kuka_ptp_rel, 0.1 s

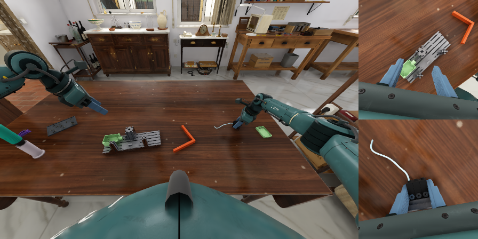R joints 67 35 -79 36 -83 65 -65, 612 -353 18, 14 25 -96, 87 -49 0, 35. L joints 72 72 -61 106 -87 78 -12, 480 314 259, 31 -30 -90, -70 -71 -1, 60. Torso joints 391. Base. Head 0 45. Camera 111 0 561, 71 0 -71, 0 -100 0

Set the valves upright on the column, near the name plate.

R: PTP_REL {A1 0.16, A2 0.25, A3 -0.04, A4 0.48, A5 -0.06, A6 0.14, A7 0.30}
R: GRIP(25.4)
L: PTP_REL {A1 0.04, A2 -0.41, A3 0.00, A4 -0.52, A5 0.52, A6 0.41, A7 0.32}
L: GRIP(62.8)
